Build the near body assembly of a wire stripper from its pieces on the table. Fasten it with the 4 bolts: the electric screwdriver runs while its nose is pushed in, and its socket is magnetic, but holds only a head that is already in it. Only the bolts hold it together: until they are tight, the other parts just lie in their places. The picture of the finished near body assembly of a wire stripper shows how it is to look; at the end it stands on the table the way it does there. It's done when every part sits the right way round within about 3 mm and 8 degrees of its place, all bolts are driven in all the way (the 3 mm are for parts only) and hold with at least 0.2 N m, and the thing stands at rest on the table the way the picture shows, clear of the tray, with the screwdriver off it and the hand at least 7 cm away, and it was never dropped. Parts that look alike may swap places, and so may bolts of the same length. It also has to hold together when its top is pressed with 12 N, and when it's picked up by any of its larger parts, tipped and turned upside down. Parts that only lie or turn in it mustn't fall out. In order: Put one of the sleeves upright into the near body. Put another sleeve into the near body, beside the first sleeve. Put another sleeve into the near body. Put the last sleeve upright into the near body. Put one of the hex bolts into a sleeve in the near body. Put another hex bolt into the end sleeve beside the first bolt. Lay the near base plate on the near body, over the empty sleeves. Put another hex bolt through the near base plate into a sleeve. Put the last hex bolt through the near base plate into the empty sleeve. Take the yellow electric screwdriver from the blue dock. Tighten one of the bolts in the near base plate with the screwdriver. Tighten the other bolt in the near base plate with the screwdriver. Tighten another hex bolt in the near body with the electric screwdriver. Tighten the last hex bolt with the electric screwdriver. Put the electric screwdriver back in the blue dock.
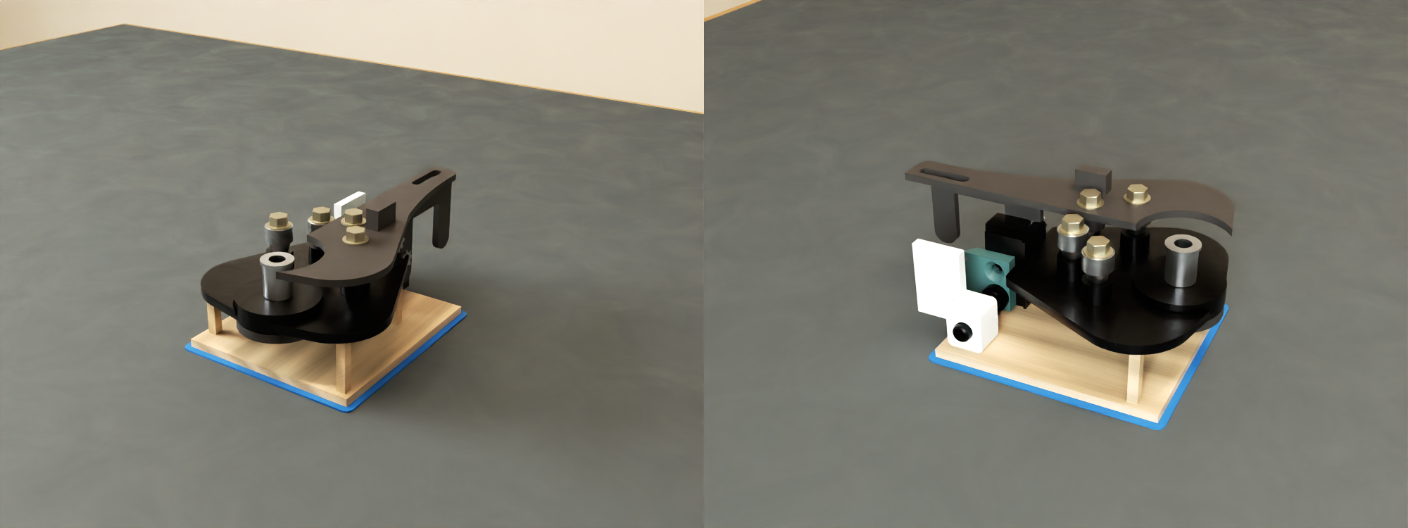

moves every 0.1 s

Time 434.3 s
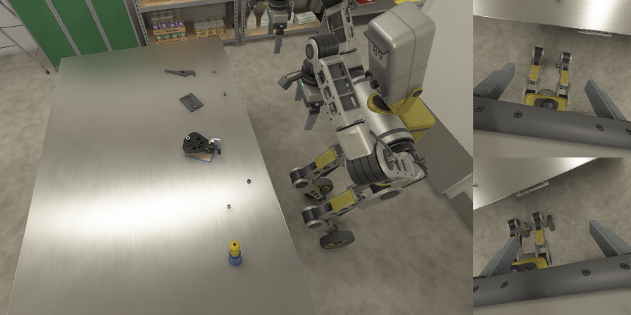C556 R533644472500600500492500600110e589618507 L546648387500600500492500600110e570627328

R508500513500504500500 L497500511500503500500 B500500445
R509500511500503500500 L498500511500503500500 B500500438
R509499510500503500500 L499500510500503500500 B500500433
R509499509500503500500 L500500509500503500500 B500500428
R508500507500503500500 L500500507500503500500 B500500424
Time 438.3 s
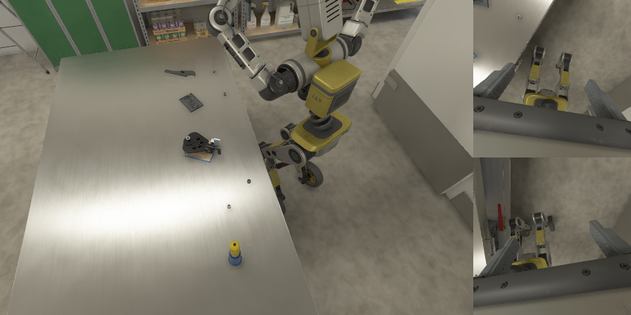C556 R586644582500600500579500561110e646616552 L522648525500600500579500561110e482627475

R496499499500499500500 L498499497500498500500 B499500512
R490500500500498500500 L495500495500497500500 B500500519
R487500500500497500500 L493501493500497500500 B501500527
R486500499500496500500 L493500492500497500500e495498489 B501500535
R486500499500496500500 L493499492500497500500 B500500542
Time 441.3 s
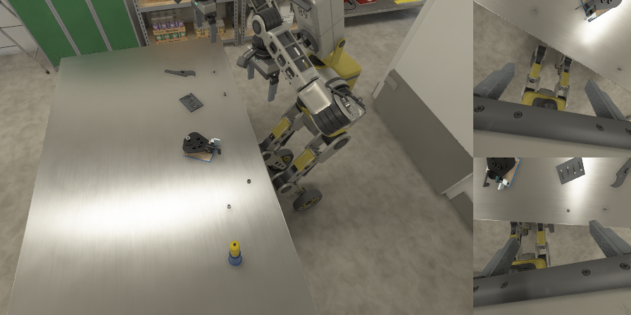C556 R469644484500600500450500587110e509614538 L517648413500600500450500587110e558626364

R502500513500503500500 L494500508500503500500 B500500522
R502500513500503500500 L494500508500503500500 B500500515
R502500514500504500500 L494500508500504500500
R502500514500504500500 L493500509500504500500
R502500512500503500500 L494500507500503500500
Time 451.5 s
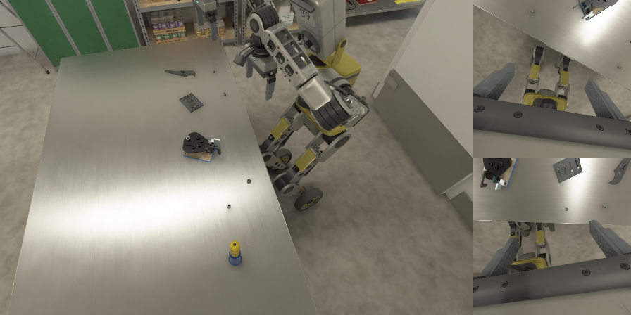C556 R469644488500600500453500588110e508616542 L515648415500600500453500588110e558626367

L499507497501499498460e502501497
L499515494503496496460e504503493
L499526489505494493460e507505489
L498536485506492490460e509506487
L497542482508491488486e508510485
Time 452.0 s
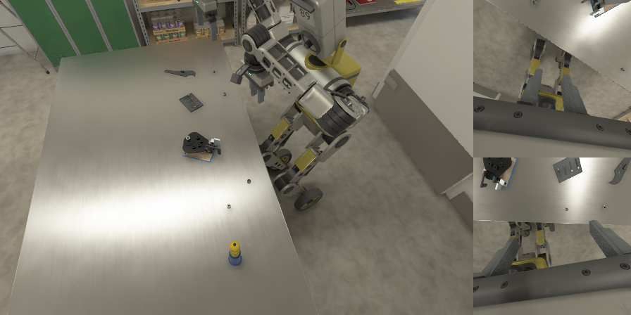C556 R469644488500600500453500588110e508616542 L514659411510599507446500584030e561628363

L497545480509490488500
L497546480509490488500
L496546480510490488500e498529482
L496546481510490489500
L497546481510490489500
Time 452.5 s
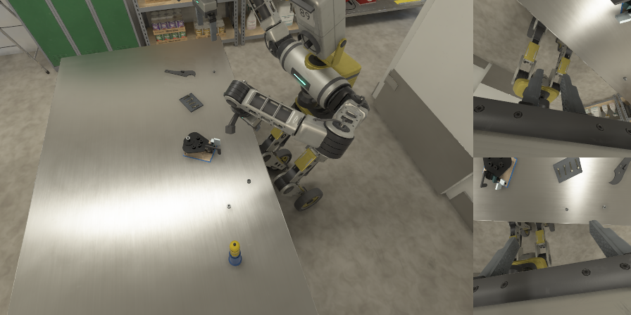C556 R469644488500600500453500588110e508616542 L512683400529592527431500573028e561642354

L497546481511490490500
L497545480512490490500
L497545480512490491500e501531490
L497546481511490491500
L497546482512489491500
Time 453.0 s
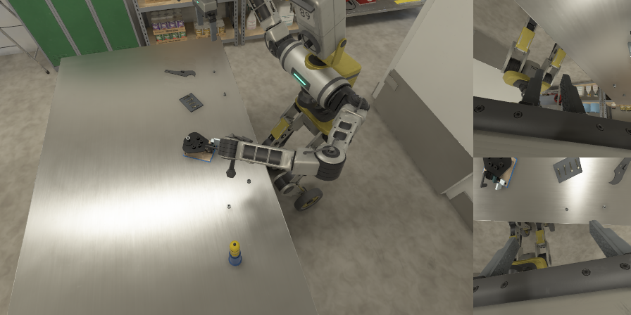C556 R469644488500600500453500588110e508616542 L511707390537577552419500559028e561659347

L497546482512490492500
L497545482513490493500
L498544483513490493500
L498542485512491494500
L498536489510492495500
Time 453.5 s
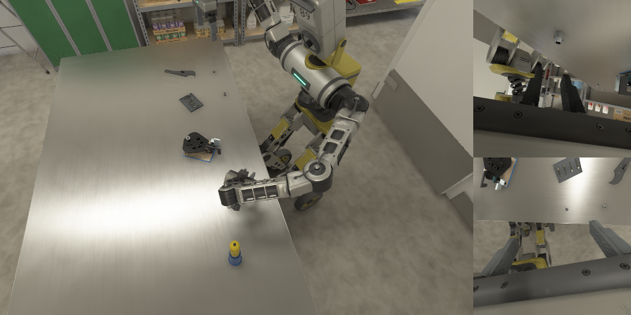C556 R469644488500600500453500588110e508616542 L509731381535557574410500543028e559679348

L499526494507494497500
L500516497504497499500
hold
hold
hold
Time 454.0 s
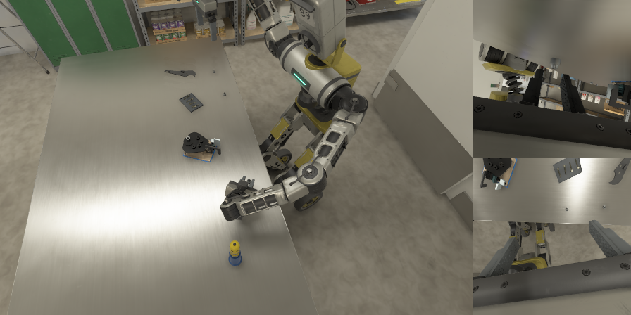C556 R469644488500600500453500588110e508616542 L509739379532550580407499538028e557686351

L500500500
hold
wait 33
L500502501
L501506503
L501510505500500499500
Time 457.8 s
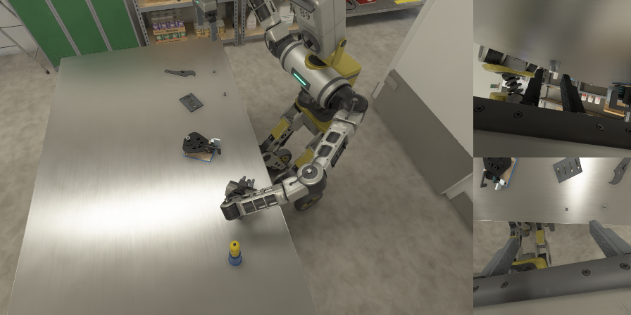C556 R469644488500600500453500588110e508616542 L509740380532550580407500538028e557686351

L501510504
L501508503
L501506501
L501504500
L500502500
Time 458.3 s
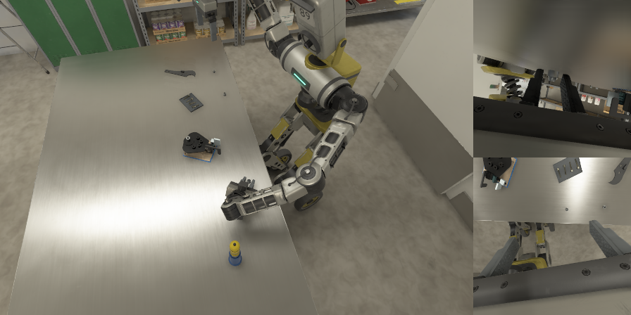C556 R469644488500600500453500588110e508616542 L510744381533550580407500538028e557689352

L500500500500500500472
L500500500
hold
hold
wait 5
Le506515501
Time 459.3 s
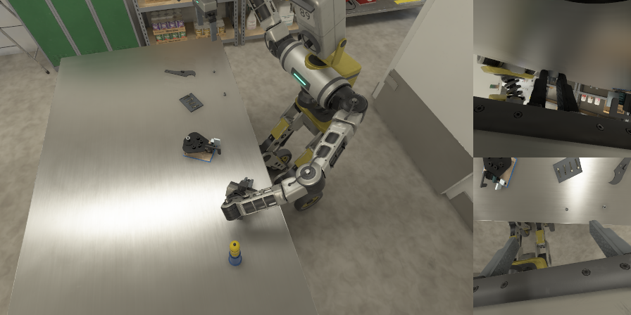C556 R469644488500600500453500588110e508616542 L510744381533550580407500538016e557689352

L500500500497500501500
L500499499493500502500
L500498500488500504500
L500498501485500506500
L500498501483500507500
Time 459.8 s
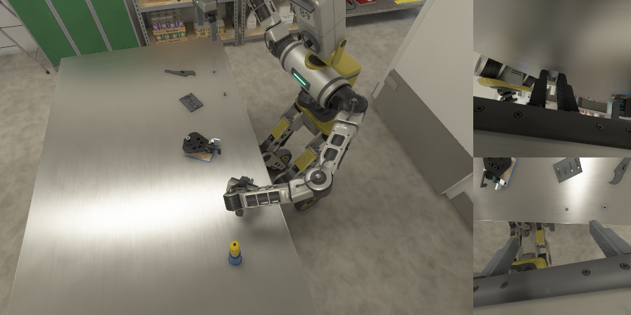C556 R469644488500600500453500588110e508616542 L510743381529566569407501538016e562688348

L500498501483500507500
L500498500483500507500
L500499500482500507500
L500499500482500507500
L501500501483500507500
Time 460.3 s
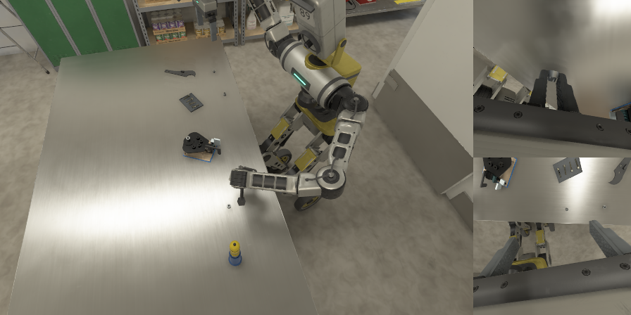C556 R469644488500600500453500588110e508616542 L510743381520586546407501537016e568680343

L500500500483500508500
L500500500482500507500
L500500500482500507500
L500500500482500507500
L500500500483500507500
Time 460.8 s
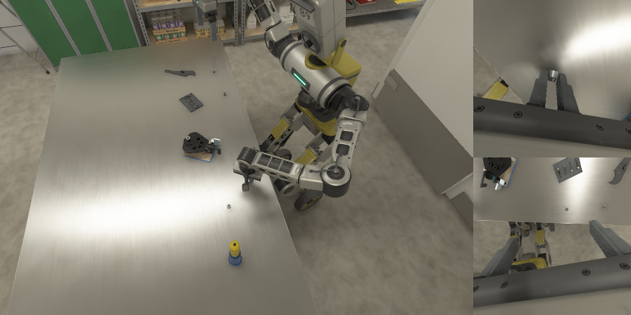C556 R469644488500600500453500588110e508616542 L510743381505599512407500537016e570673342

L500501500483500507500
L500502500482500507500
L500501500482500507500
L500501500482500507500
L500502500482500507500
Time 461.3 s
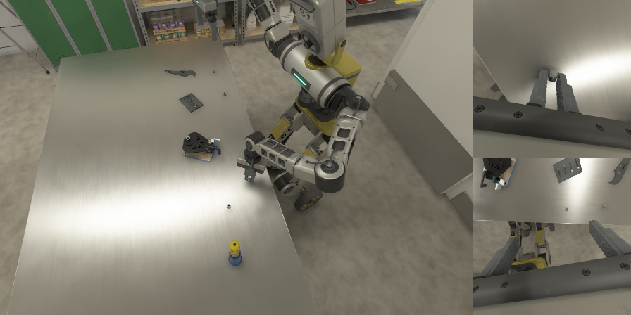C556 R469644488500600500453500588110e508616542 L510744381492598480407500537016e565670344

L500502500482501507500
L500502500483500507500
L500502500484500506500
L500503500488500504500
L500502500492500503500
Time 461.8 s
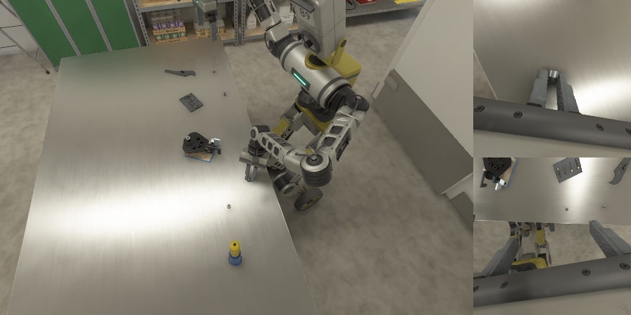C556 R469644488500600500453500588110e508616542 L510745381482588456407500537016e556670349

hold
L500500500499500500514
L500500500500500500511
hold
hold
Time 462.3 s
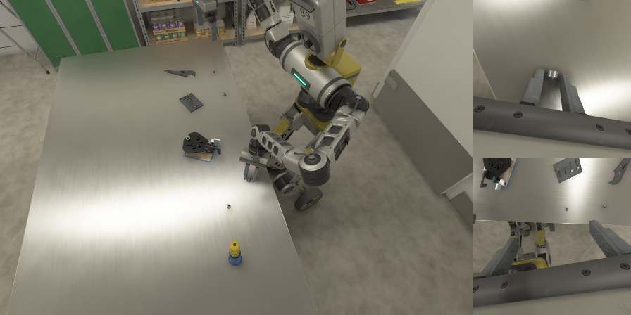C556 R469644488500600500453500588110e508616542 L510745381481586453407500537027e555670350

L500500500503500499500
L500499500507500497500
L500498499511500495500
L500498499514500494500
L500499500517500494500
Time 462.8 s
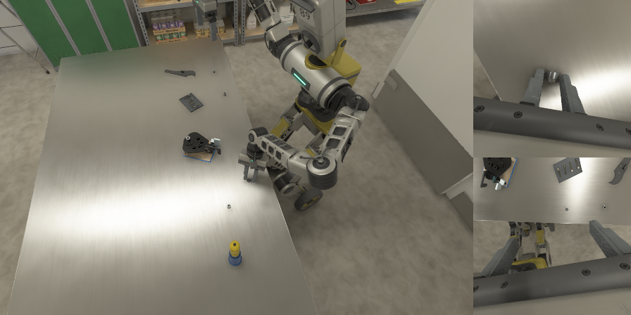C556 R469644488500600500453500588110e508616542 L510744381488594469407500537027e560670347

L500500500518500493500
L500500500517500493500
L500501500517500493500
L501501500517500493500
L500500500518500493500
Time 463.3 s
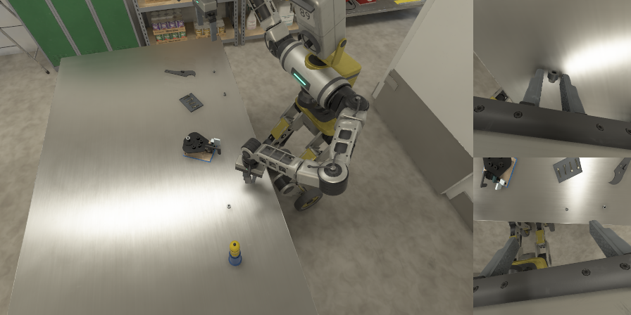C556 R469644488500600500453500588110e508616542 L510744381501600501407501537027e568672343

L500499500518500493500
L500499500517500493500
L500499500517500494500
L500499500517500494500
L500499500517500493500
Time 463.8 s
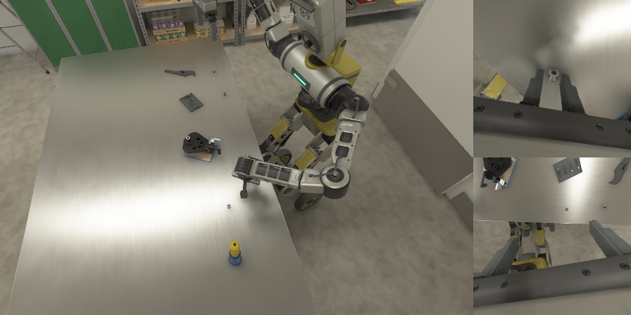C556 R469644488500600500453500588110e508616542 L510744381512595529407500537027e570676342

L500498501517500493500
L500499500517500493500
L500499500517500493500
L500499500517500493500
L500499500517500493500
